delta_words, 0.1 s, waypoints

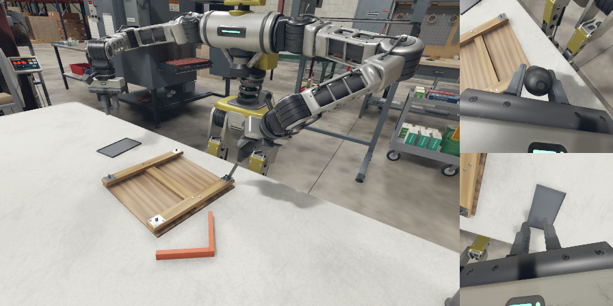R -422 308 845, 0 100 0, -100 0 0, 24. L 65 309 615, -35 70 62, 94 28 21, 36. Base. Camera 481, 2 48 88, 100 -4 0

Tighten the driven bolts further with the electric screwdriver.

R near 1 L right 1 up 19 tipnear 2 tipright 1 close 10 B499500500
